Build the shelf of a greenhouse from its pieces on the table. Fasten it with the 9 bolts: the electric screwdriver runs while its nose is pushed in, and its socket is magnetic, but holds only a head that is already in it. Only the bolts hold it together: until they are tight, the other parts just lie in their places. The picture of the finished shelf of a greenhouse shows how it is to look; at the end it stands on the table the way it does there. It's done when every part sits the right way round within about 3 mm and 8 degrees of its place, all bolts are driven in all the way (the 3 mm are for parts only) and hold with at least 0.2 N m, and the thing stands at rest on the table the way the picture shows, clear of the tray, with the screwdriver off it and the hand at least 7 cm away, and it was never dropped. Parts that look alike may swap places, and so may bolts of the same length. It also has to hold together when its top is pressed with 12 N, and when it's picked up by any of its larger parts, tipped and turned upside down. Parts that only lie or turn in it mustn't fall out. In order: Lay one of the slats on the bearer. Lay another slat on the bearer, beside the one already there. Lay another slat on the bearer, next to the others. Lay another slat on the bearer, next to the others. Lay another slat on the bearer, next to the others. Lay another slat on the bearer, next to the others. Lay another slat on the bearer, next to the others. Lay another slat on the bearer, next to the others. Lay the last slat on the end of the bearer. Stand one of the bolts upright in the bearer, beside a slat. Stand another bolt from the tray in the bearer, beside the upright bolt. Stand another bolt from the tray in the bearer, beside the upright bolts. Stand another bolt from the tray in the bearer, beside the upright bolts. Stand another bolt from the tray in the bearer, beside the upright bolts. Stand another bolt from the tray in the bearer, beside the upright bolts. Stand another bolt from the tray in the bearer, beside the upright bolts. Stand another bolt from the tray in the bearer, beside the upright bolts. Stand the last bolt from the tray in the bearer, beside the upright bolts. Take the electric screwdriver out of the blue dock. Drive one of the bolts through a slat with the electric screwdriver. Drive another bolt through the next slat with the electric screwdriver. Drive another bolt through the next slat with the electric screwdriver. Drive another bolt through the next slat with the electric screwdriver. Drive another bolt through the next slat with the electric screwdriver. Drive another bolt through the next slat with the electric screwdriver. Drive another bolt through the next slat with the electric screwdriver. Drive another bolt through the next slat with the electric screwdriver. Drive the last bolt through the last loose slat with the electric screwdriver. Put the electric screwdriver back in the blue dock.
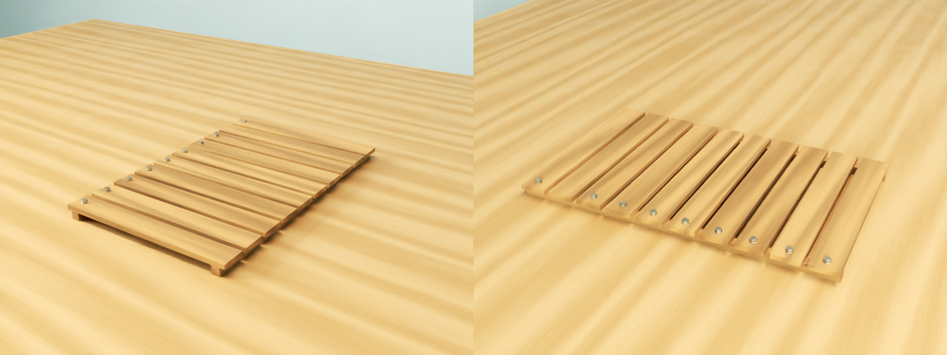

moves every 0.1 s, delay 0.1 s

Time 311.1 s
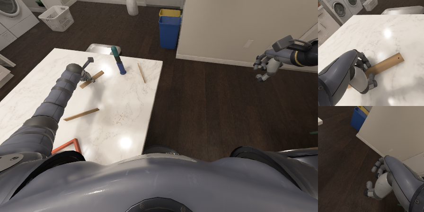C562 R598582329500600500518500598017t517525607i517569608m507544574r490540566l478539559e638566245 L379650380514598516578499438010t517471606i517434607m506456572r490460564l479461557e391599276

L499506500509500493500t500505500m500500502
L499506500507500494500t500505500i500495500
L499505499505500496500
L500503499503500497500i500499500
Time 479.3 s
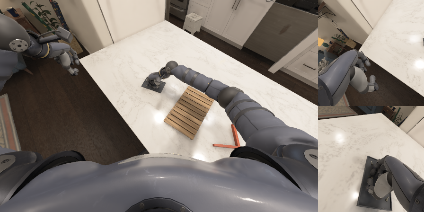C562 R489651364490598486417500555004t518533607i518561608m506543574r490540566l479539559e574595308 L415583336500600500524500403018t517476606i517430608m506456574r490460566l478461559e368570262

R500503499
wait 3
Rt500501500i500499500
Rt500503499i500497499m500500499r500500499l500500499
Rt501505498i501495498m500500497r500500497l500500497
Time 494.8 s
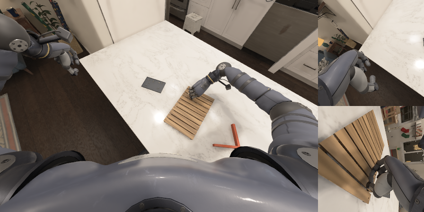C562 R552646347459587528443500418000t519541606i519553607m506545563r490543556l478542551e614588287 L415583336500600500524500403018t517476606i517430608m506456574r490460566l478461559e368570262

R500504499
R500503500
R500502500
hold
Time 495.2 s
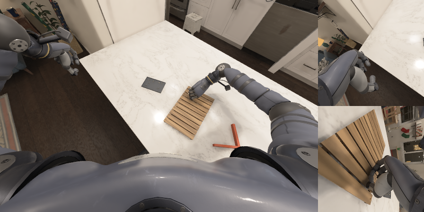C562 R552648347459587528443500418000t519541606i519553607m506545563r490543556l478542551e614588287 L415583336500600500524500403018t517476606i517430608m506456574r490460566l478461559e368570262

hold
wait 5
Rt500503498i501496497
Rt500501499i500499499
Rt500499500i500501500
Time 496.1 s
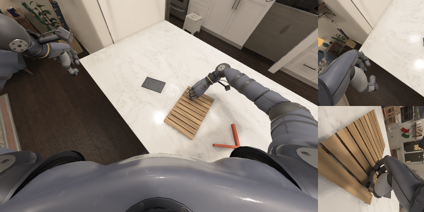C562 R552648347459587528443500418000t519541606i519553607m506545563r490543556l478542551e614588287 L415583336500600500524500403018t517476606i517430608m506456574r490460566l478461559e368570262

Rt500498500i500502500
hold
hold
Rt500495501i499505501
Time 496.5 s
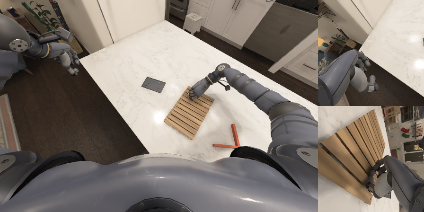C562 R552648347459587528443500418000t518539605i520554606m506545563r490543556l479542551e614588287 L415583336500600500524500403018t517476606i517430608m506456574r490460566l478461559e368570262

Rt500492501i499508501m500499505r500498504l500500503
Rt499491502i498509502m500499506l500499503
Rt499492502i498507502m500500506r500498507l500498506
Rt499493501i498506501m500500506r500499506l500498505
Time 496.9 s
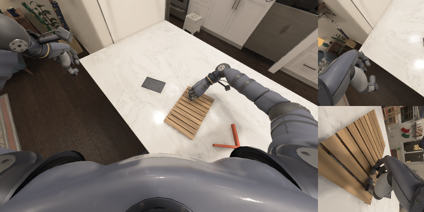C562 R552648347459587528443500418005t518533606i518561607m506544567r490541559l479541553e614588287 L415583336500600500524500403018t517476606i517430608m506456574r490460566l478461559e368570262

R499498501499500498500t500495501m500500505r500499505l500499504
R499495502497500495500i499503501m500499504r500500503
R496492503495500492500t500502500i499500500m500500502l500500501
R495490503493500490500t500504500i500497500
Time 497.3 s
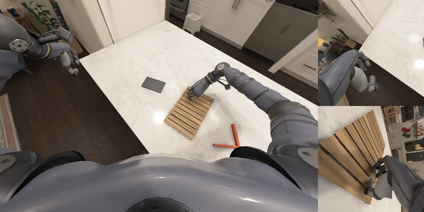C562 R552647347462589527443500418014t517527607i517567608m506544573r490540565l479539559e613588288 L415583336500600500524500403018t517476606i517430608m506456574r490460566l478461559e368570262

R494490503492500489500i500496499
R494492504493500490500t500503500
R496495503496500494500i500498500
R499498501i500499500
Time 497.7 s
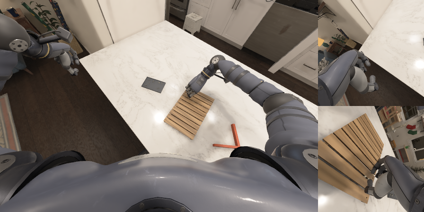C562 R550644348476596517443500418008t517531607i518564608m506544574r490540566l479539559e609585295 L415583336500600500524500403018t517476606i517430608m506456574r490460566l478461559e369570262

hold
hold
hold
hold
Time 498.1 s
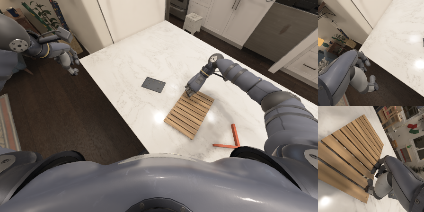C562 R550643348478596516443500418007t517532607i518563608m506544574r490540566l479539559e608585296 L415583336500600500524500403018t517476606i517430608m506456574r490460566l478461559e368570262

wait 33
R498498500499501500500
R495495501499504499500
R487493505499511498500t500502499i500497499m500500499
R479493508498519497500t501504498i501495498m500500497r500500497l500500498
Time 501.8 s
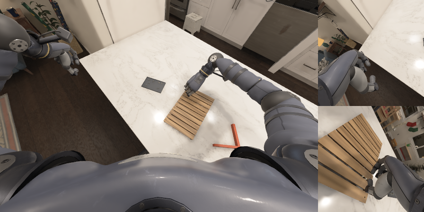C562 R547642349480597517437500423006t517532607i518562608m506544574r490540566l479539559e607585296 L415583336500600500524500403018t517476606i517430608m506456574r490460566l478461559e368570262

R468494512495529496500t501506497i501494497m500500497l501500497e493500506
R459496516493537496500t500499501i500501501m500500502r500500501l500500501
R453498519493541496500m500500502r500500502l500500502
R451500520492543497500m500500502r500500502
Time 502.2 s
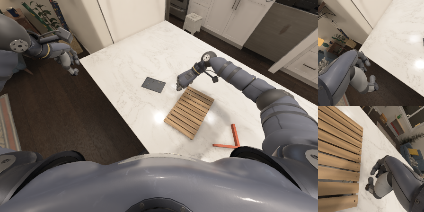C562 R534640355493599515411500455002t518535606i518560607m506543573r490540564l479539558e605585298 L415583336500600500524500403018t517476606i517430608m506456574r490460566l478461559e368570262

R452500521491544499500m500500501r500500501e479502514
R453500521491544500500t500499500
R454500520492544501500
R455500519492544503500
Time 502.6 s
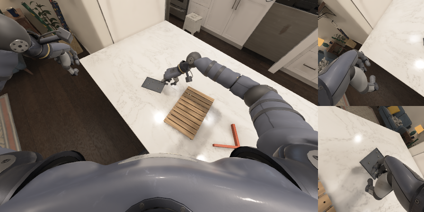C562 R514640363501600502402501517005t517532607i518561608m507543574r490540566l479539559e595587304 L415583336500600500524500403018t517476606i517430608m506456574r490460566l478461559e368570261

R455499520492545505500
R455500520493544505500
R458503518495539505500
R464507514497534505500
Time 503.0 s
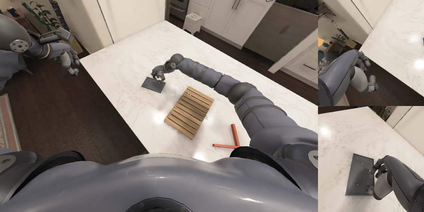C562 R493640371491599492436501577005t517532607i518561608m507543574r490540566l479539559e578590310 L415583336500600500524500403018t517476606i517430608m506456574r490460566l478461559e368570261

R476511510498525504500
R485513506499516503500
R493512503500508501500
R498509500
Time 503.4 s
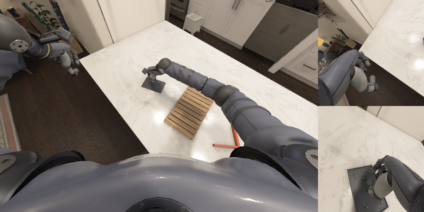C562 R485645374484598492458500591005t517532607i518561608m507543574r490540566l479539559e569595309 L415583336500600500524500403018t517476606i517430608m506456574r490460566l478461559e368570261

R501505500
hold
hold
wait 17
R498501499
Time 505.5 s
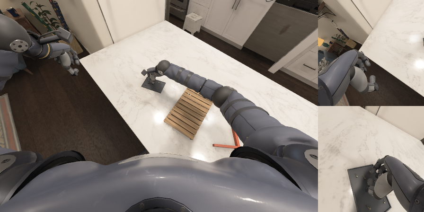C562 R485646374485599493458500591005t517532607i518561608m507543574r490540566l479539559e569595309 L415583336500600500524500403018t517476606i517430608m506456574r490460566l478461559e368570261

R494505498500498500500
R491509496500496500500
R492512496500496500500
R495512497500497501500
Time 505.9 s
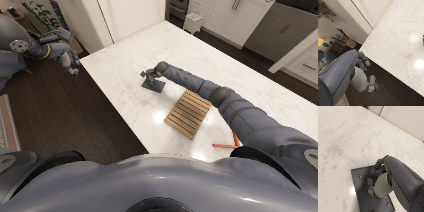C562 R482650373485599492454500589005t517532607i518561608m507543574r490540566l479539559e566596309 L415583336500600500524500403018t517476606i517430608m506456574r490460566l478461559e369570261

R497510498
R499507499
hold
hold
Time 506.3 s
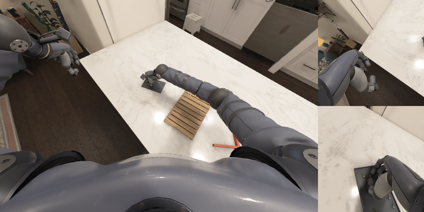C562 R481652373484598492453500588005t517533606i518561608m507543574r490540566l479539559e565597308 L415583336500600500524500403018t517476606i517430608m506456574r490460566l478461559e368570262

hold
Ri499501500
Rt500503500i500497500
Rt500502499i500498499m500500499
Rt501504499i501496499m500500497r500500497l500500498
Rt501505498i501495498
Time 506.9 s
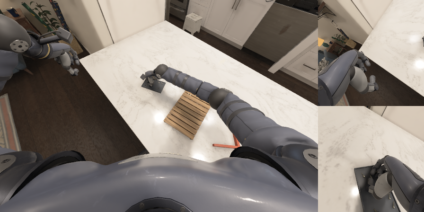C562 R481652373484598492453500588002t518534605i518560607m507543574r490540566l479539559e565597308 L415583336500600500524500403018t517476606i517430608m506456574r490460566l478461559e368570262

Rm500500497r500500497l501500497
Rt500504499i500497499m500500497r500500497
Ri500498500m500500497l501501498
Rt500502500i500498500m500500497r500500497l500500498
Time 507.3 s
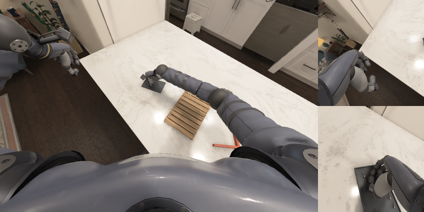C562 R481652373484598492453500588000t518540603i519555605m507543569r490540561l479540556e565597308 L415583336500600500524500403018t517476606i517430608m506456574r490460566l478461559e368570262

Rt500502500i500498500m500500497l500500498
Rt500503500i500498500m500500497r500501497l500500498
Ri500497500m500500497l500501498
Rt500503499r500501498l500501498
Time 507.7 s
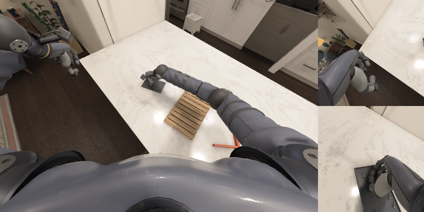C562 R481652373484598492453500588000t518540604i519554606m507544566r490541559l479540553e565597308 L415583336500600500524500403018t517476606i517430608m506456574r490460566l478461559e368570262

Rt500504499m500501498r500501498
Ri500496499l500501499
R500500500m500501499r500501499l500501499
R500498500i501496498r500501499
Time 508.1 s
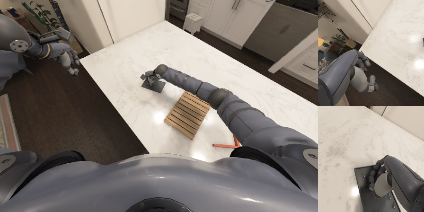C562 R481652373484598492453500588000t518541605i519554607m507545563r490542557l479542551e565597308 L415583336500600500524500403018t517476606i517430608m506456574r490460566l478461559e368570262

R500495500t501505498i501495498
R500491501
R501488501
R501487500e504492505
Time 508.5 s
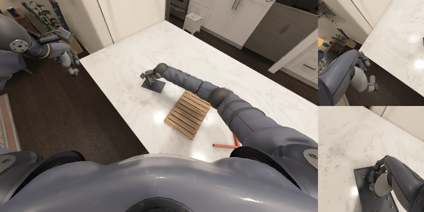C562 R481649373484598492453500588000t518541606i519553607m507545563r490543556l478542551e566596309 L415583336500600500524500403018t517476606i517430608m506456574r490460566l478461559e368570261

R500491500
R500496500
hold
hold
hold
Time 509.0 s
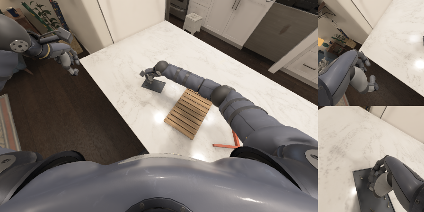C562 R481647373484598492453500588000t518541606i519553607m507545563r490543556l478542551e567594310 L415583336500600500524500403018t517476606i517430608m506456574r490460566l478461559e368570261

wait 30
R501498500
R501495500
R503491501500498499500
R508488502501493498500
R516488504503488496500
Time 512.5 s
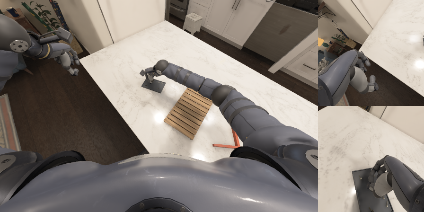C562 R482645373485599492452500588000t518541606i519553607m507545563r490543556l478542551e568594310 L415583336500600500524500403018t517476606i517430608m506456574r490460566l478461559e368570261

R524490506504482495500
R532493507505476494500
R539496509506472493500
R542500508507470493500
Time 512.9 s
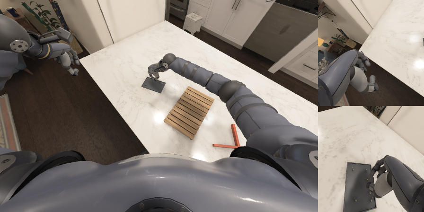C562 R492640375494600495432500573000t518541606i519553607m507545563r490543556l478542551e575589311 L415583336500600500524500403018t517476606i517430608m506456574r490460566l478461559e368570261

R542501504509469494500
R541502496509469496500
R539501488510469497500
R538500480511468497500
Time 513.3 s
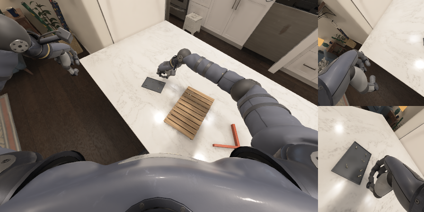C562 R510641377503600506407500537000t518541606i519553607m507545563r490543556l478542551e585586309 L415583336500600500524500403018t517476606i517430608m506456574r490460566l478461559e369570261

R539498474511466498500
R540499470511466500500t501505497
R539499469511467501500
R539501468510468502500
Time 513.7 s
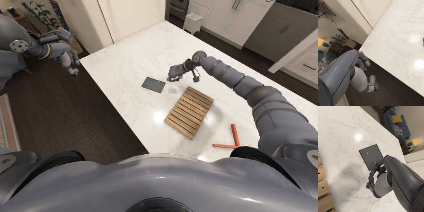C562 R526640368497597523401500490000t518541606i519553607m507545563r490543556l478542551e600586301 L415583336500600500524500403018t517476606i517430608m506456574r490460566l478461559e368570261

R539501469509468504500e529496476
R539502470509469505500
R539503472508469505500
R535505474507471505500
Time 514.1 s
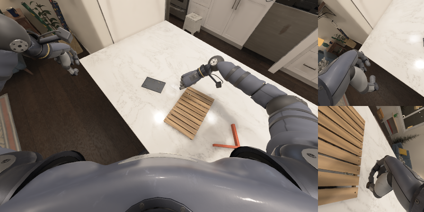C562 R544640354477591533419500442000t518541606i519553607m507545563r490543556l478542551e615585288 L415583336500600500524500403018t517476606i517430608m506456574r490460566l478461559e368570261

R529508479505476505500
R520511485503483504500
R512514491501490502500
R506512495501495501500
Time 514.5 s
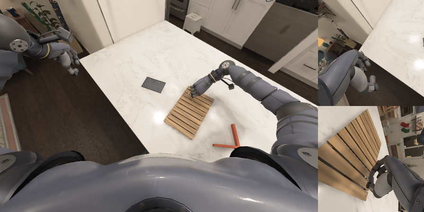C562 R554643346460587530440500420000t518541606i519553607m507545563r490543556l478542551e617586284 L415583336500600500524500403018t517476606i517430608m506456574r490460566l478461559e368570262

R502509498
R501505500
R500502500
hold
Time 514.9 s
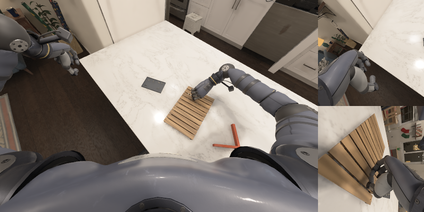C562 R555646345459586529443500418000t518541606i519553607m507545563r490543556l478542551e617587284 L415583336500600500524500403018t517476606i517430608m506456574r490460566l478461559e368570262

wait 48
R499500500
R498500500
R498502500
R499504499
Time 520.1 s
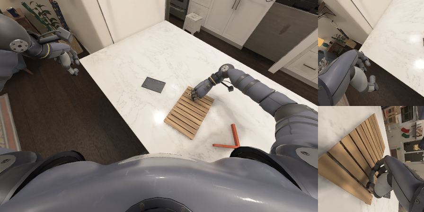C562 R555647345459587529442500418000t518541606i519553607m507545563r490543556l478542551e617587284 L415583336500600500524500403018t517476606i517430608m506456574r490460566l478461559e368570262

R500504499
R501502499
hold
R500501499
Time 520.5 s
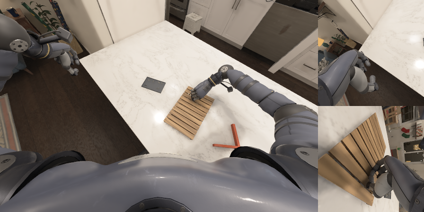C562 R555648345459587529442500418000t518541606i519553607m507545563r490543556l478542551e617587284 L415583336500600500524500403018t517476606i517430608m506456574r490460566l478461559e368570262

hold
hold
hold
hold
hold
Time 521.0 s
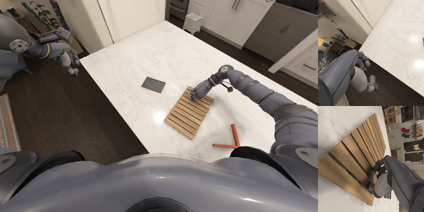C562 R555648345459587529442500418000t518541606i519553607m507545563r490543556l478542551e617587284 L415583336500600500524500403018t517476606i517430608m506456574r490460566l478461559e368570262

Ri500497498
Rt500502499i500499499
Rt500499500i500501500
Rt500498500i500502500
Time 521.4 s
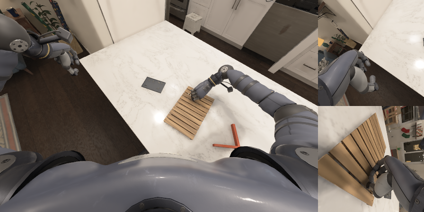C562 R555648345459587529442500418000t518541605i519553607m507545563r490543556l479542551e617587284 L415583336500600500524500403018t517476606i517430608m506456574r490460566l478461559e368570262

Rt500497500i500502500
hold
Rt500496501i499504501
Rt500493502i499508501m500499504r500499502l500499501
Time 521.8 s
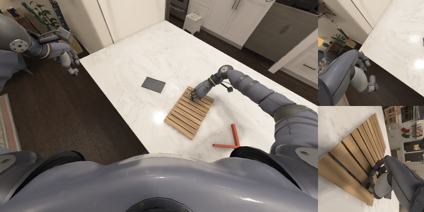C562 R555648345459587529442500418000t518538605i519555607m507545563r490543556l479542551e617587284 L415583336500600500524500403018t517476606i517430608m506456574r490460566l478461559e368570262

Rt500492502i499509501m500500506r500498506l500498505
Rt500492502i499507501m500500506r500499505l500499504
R500500501t500493501i499505501m499500506r500499506l500499505
R500498501498499498500m499499505r500499505l500499504
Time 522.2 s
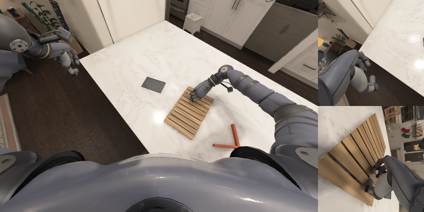C562 R555648345459587529442500418008t518531606i518564607m507544569r490541561l479540555e617587284 L415583336500600500524500403018t517476606i517430608m506456574r490460566l478461559e368570262

R499495502496499495500l500499504
R496492503495500492500t500501500i500499500m500500502
R495491503493500490500t499503500i500497500
R494491503492500489500t500504500
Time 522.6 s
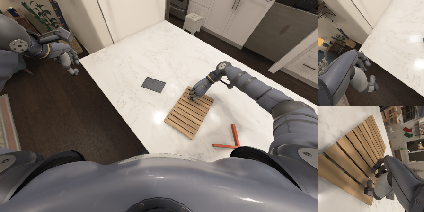C562 R554645345468592522443500418011t518528607i517565608m506543574r490540565l479539559e614586289 L415583336500600500524500403018t517476606i517430608m506456574r490460566l478461559e368570262

R494492504493500490500
R497495503496500494500
R499498501
hold
